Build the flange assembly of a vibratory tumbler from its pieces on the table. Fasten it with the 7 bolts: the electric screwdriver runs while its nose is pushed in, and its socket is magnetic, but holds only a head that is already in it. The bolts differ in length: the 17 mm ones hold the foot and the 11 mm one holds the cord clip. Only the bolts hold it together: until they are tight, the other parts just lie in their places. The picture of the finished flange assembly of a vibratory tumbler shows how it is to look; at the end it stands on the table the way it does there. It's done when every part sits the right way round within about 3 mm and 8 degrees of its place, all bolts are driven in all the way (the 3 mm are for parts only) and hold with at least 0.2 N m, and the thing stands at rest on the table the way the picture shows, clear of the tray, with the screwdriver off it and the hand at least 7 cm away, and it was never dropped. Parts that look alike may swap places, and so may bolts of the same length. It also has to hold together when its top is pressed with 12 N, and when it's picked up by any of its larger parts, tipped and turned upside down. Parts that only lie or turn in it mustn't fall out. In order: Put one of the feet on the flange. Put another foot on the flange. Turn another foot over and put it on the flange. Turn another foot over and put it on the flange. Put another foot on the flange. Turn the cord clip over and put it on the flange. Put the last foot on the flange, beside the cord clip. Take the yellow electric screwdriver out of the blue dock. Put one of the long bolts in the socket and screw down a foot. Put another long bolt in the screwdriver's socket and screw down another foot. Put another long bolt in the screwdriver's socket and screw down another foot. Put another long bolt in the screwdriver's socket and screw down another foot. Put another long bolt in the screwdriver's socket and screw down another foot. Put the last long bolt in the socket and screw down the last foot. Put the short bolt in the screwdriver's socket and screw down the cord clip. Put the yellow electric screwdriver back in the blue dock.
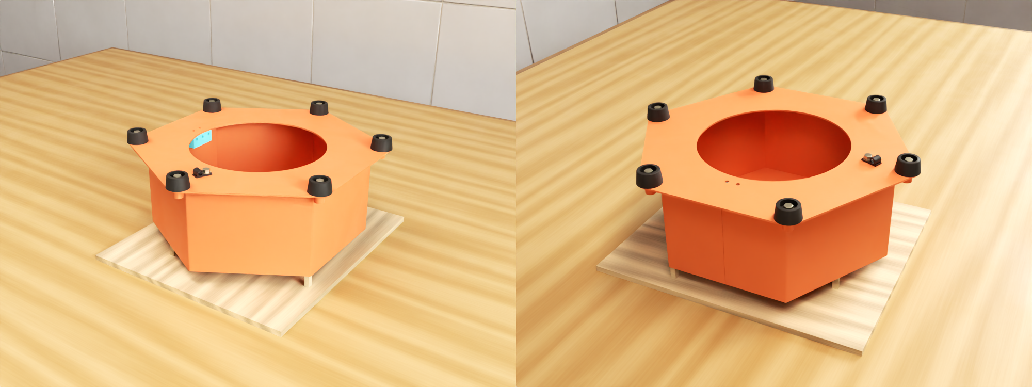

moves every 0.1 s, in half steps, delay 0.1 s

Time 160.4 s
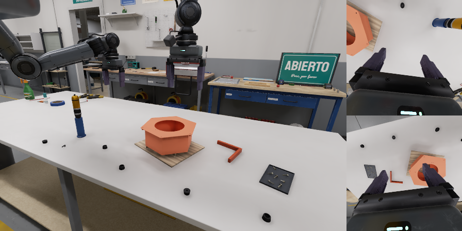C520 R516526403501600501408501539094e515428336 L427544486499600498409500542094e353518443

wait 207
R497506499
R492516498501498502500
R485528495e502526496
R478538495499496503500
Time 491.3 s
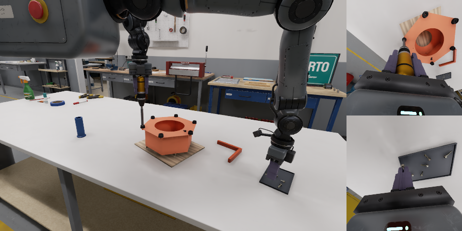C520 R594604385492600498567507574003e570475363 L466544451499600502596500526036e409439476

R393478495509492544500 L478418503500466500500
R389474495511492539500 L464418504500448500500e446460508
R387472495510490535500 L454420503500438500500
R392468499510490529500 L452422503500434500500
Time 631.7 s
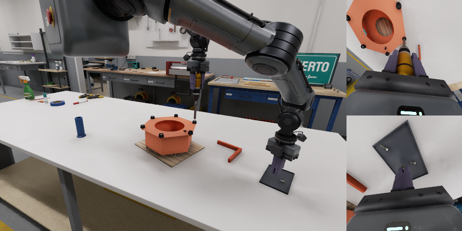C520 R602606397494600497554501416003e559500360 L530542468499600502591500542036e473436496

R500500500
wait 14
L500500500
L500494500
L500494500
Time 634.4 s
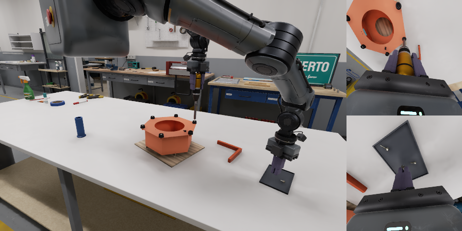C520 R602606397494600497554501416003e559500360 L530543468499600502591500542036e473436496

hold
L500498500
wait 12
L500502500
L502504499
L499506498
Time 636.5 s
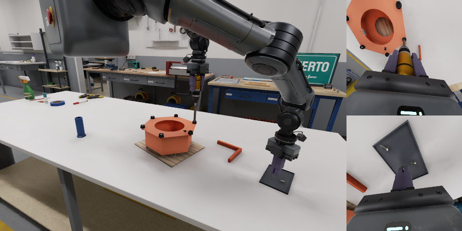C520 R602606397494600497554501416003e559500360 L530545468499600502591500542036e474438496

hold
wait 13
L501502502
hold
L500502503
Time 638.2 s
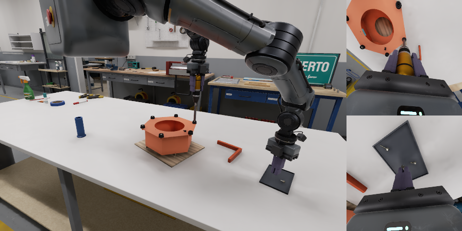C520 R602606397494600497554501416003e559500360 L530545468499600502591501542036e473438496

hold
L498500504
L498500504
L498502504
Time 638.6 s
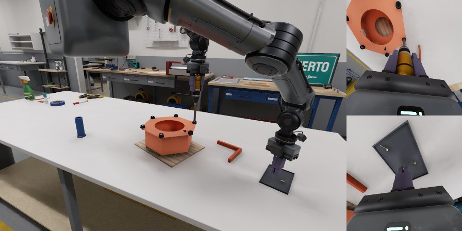C520 R602606397494600497554501416003e559500360 L530545469499600501591500542036e473438497

L500500503
hold
hold
hold
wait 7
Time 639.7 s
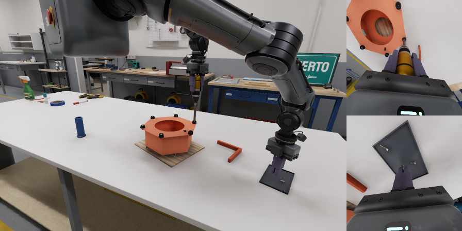C520 R602606397494600497554501416003e559500360 L530545469499600501591500542036e473438497

hold
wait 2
L500500500
L500502497
hold
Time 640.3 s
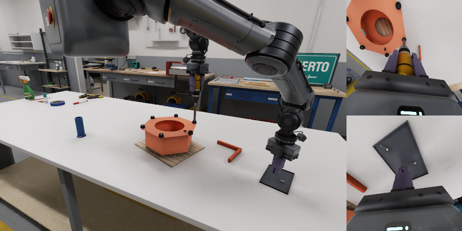C520 R602606397494600497554501416003e559500360 L530545469499600501591500542036e473438497

L500504497
hold
L502506499
L500506500
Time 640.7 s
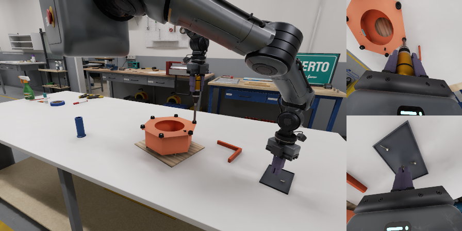C520 R602606397494600497554501416003e559500360 L530545469499600502591500543036e473438496

L500506500
L500506500
hold
L500506497
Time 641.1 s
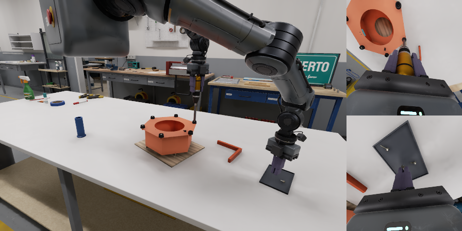C520 R602606397494600497554501416003e559500361 L530546469499600501591501543036e474438496

hold
L499506498
L499508498e500500497
hold
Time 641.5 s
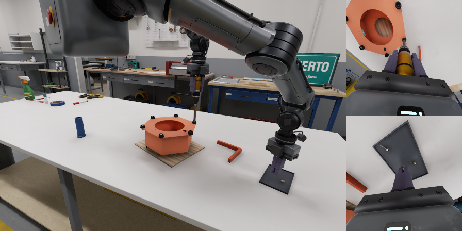C520 R602606397494600497554501416003e559500361 L530546469499600502590500543036e474439496

hold
L499506498
hold
L500508500
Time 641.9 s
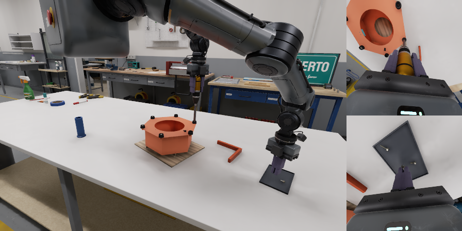C520 R602606397494600497554501416003e560500360 L530546469499600502590500543036e474438496

hold
hold
hold
L499508498
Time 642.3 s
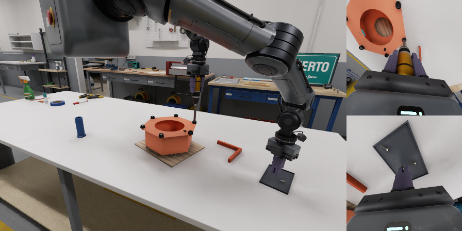C520 R602606397494600497554501416003e560500360 L530546469499600502590501543036e474438496

hold
L499508498
hold
L499508498
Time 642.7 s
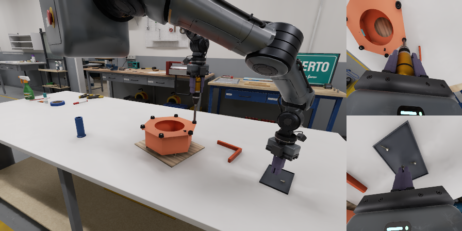C520 R602606397494600497554501416003e560500360 L530547469499600502590500543036e474439496

L500508500
L500508500
hold
L499508498
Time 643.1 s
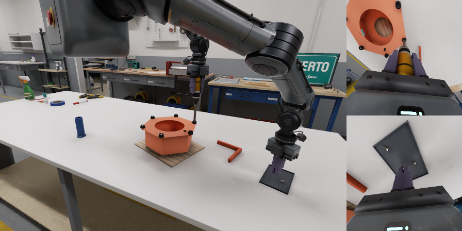C520 R602606397494600497554501416003e560500360 L530547469499600501590501543036e474439496

hold
L499508498
hold
hold
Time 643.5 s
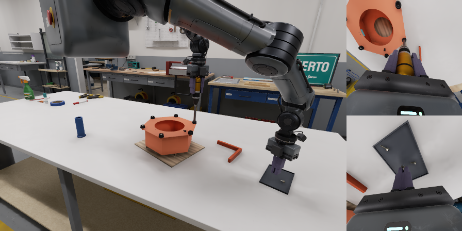C520 R602606397494600497554501416003e560500360 L530547469499600502590501543036e474439496

hold
hold
hold
hold
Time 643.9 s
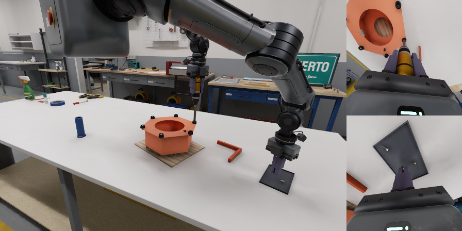C520 R602606397494600497554501416003e560500360 L530547469499600502590500543036e474439496

hold
hold
hold
hold
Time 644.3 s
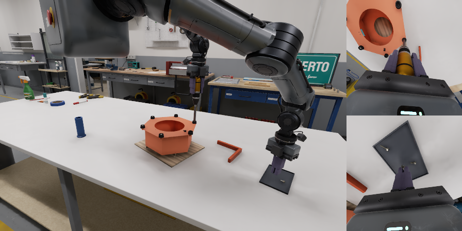C520 R602606397494600497554501416003e560500360 L530547469499600502590500543036e474439496

hold
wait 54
R494496508503496503500 L500496500
R483490523508486509500 L500480500
R469482544516472515500 L504454502500510500500
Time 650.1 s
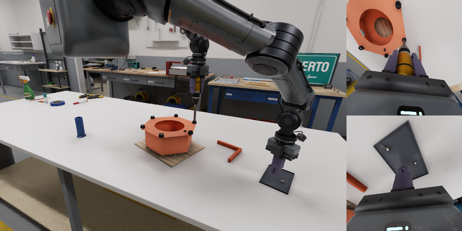C520 R602605398494600498555502416003e560500360 L530547469499600502590500543036e474439496

R455472564524460519500 L509424508500526500500
R445466578532452522500 L517418517500544500500e480440483
R439462583538448523500 L521434524500562500500
R438460584541446520500 L525446529500572500500
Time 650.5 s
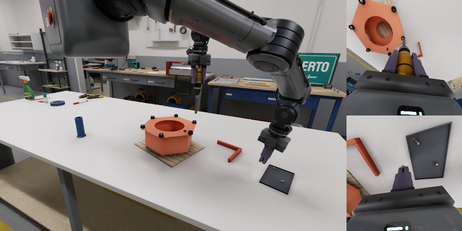C520 R593599410479597511574523437003e560498362 L532534471499600502597500524036e471430494

R438460584544448518500 L525450529500574500500e493478485
R439458586548450517500 L526450528499572498500e495490494
R440454587551452514500 L526452528499570498500e498492494
R440454587553456510500 L522466526502562499500
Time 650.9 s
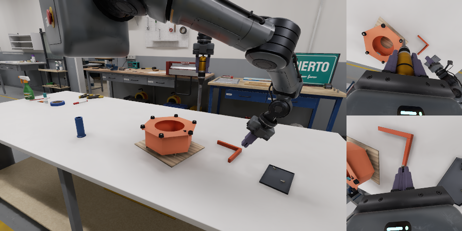C520 R581591426458586529586548483003e561497366 L539523478500600502595500470036e469424491

R442454583556458507500 L517488520502548499500e506504492
R441454582559460508500 L511506509500530500500
R442454586561464503500 L504518505500512500500e509520508
R443454588564468501500 L501516502
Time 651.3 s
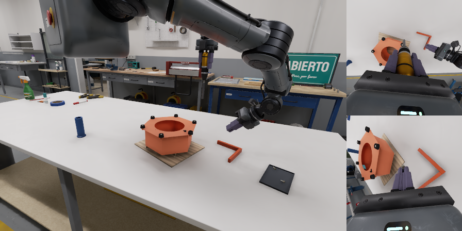C520 R569582444440567545580550533003e560498371 L543519482501600501578500437036e470425489

R442454583564472501500 L500508500500500500500
R441456579564476498500
R446456575563482497500
R454462566556486497500 L500498500
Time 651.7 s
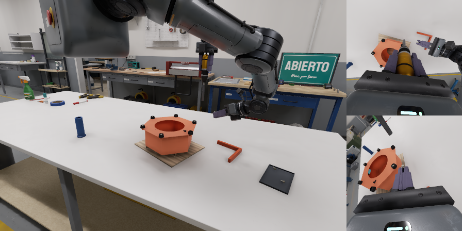C520 R557574462429542557569524569003e558501377 L544522482501600502577500436036e470427490

R462472554543490498500
R470486542528496499500e491512511
R477498525513498500500
R486504512
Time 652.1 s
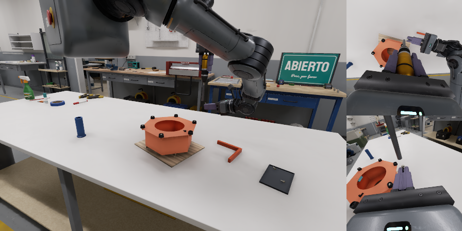C520 R548569474425523562563498578003e556505381 L544522483501600502577500436036e470427490

hold
hold
R500500500
hold
hold
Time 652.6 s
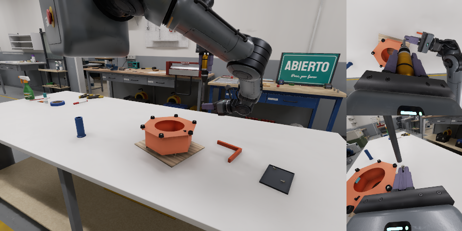C520 R547569476424522562563496578003e555506381 L544522482501600502577500436036e471427491

hold
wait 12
L501500502
L505504503
L505508503
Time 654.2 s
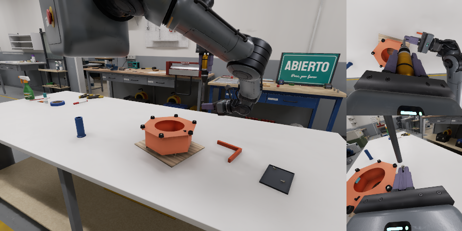C520 R546569476424522562563497578003e555506381 L544522483501600502577500436036e471427491

L504508502
L503506500e504514505
hold
hold
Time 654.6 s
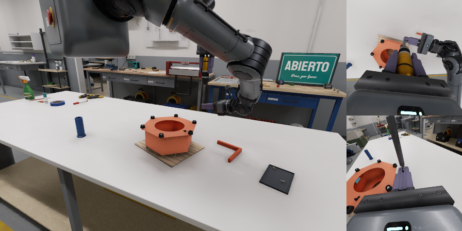C520 R546570476424523562563497578003e555506381 L545524483501600502577500436036e472429491

hold
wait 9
L500500503
L500502503
L500502503
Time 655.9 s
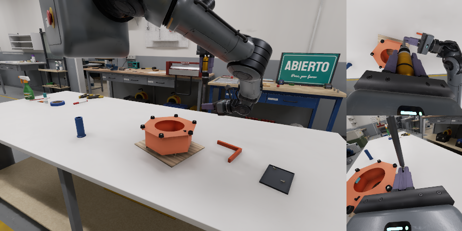C520 R546569476424522562563497578003e555506381 L545524483501600502577500436036e472430491

L500502500500502500500
L500502500500512500500
L500500500500526500500
L500500500500538500500e503502500
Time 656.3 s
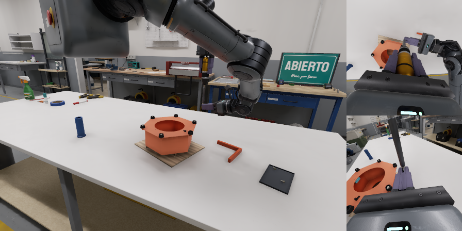C520 R546570476425523562563497578003e555506381 L545525483502600502575500433036e472430491

L500500497500546500500e504508502
L500500497500548500500
L500500500500548500500e502500499
L500500500500546500500e503504503
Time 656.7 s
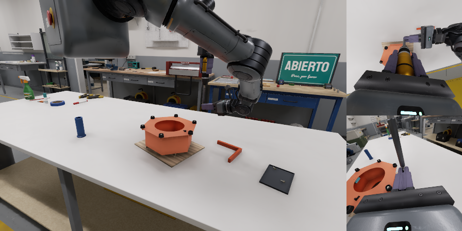C520 R546570476425523562563497578003e555506381 L546525483502600501549500413036e472430491

L500500500498540501500
L499498498
L499498498501500502500
L499498498501494502500
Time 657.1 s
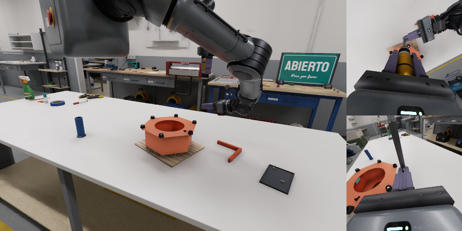C520 R546569476424522562563497578003e555506381 L546525482502600500524500403036e472430491

L500498500498496501500
hold
hold
hold
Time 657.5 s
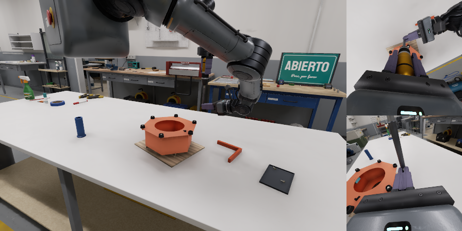C520 R546569476424522561562497578003e555506381 L546525482502600501526500404036e472430491

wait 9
L500500500
R501500502500502500514
R501500502500500500507
hold
hold
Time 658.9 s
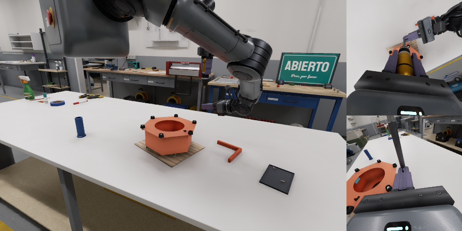C520 R546570476425523562563497578003e555506381 L546526482502600501526500404036e472430491

hold
hold
hold
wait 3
L500494500
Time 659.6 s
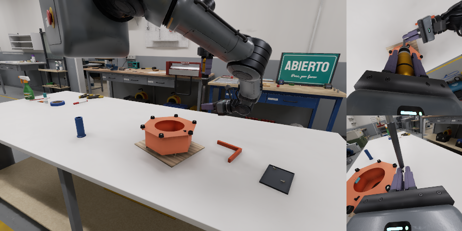C520 R547570476424523562562497578009e555506381 L546526482502600500526500404036e472431491

L500480500
L498468501
L501466502
L500474500
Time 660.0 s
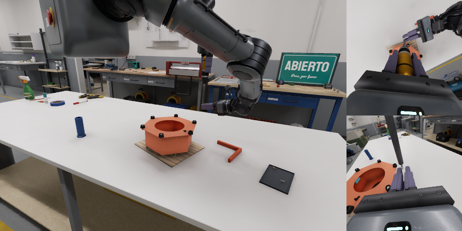C520 R546570476424523561562497578009e555506381 L546523482502600500526500404036e471429491

L502484499
hold
hold
hold
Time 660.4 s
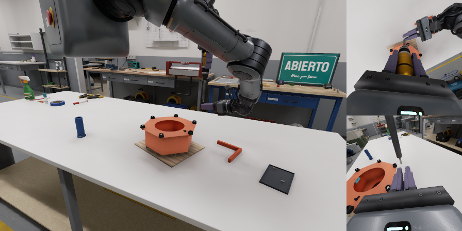C520 R547570476424523562562497578009e555506381 L546519482502600500526500404036e471427490

hold
hold
L500498500
hold
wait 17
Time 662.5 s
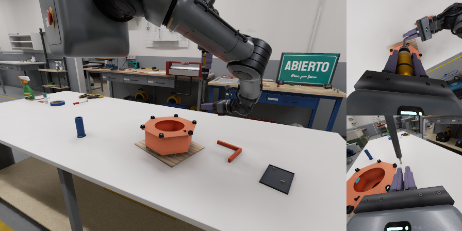C520 R547570476424523562562497578009e555506381 L546519482502600500526500404036e471427490

hold
hold
hold
hold
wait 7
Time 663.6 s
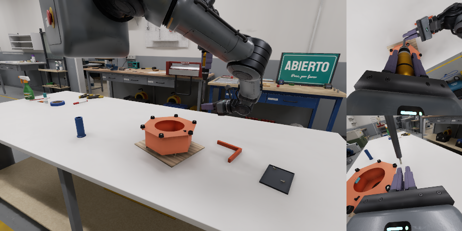C520 R547570476424523562562497578009e555506381 L546519482502600500526500404036e471427490

hold
hold
hold
hold
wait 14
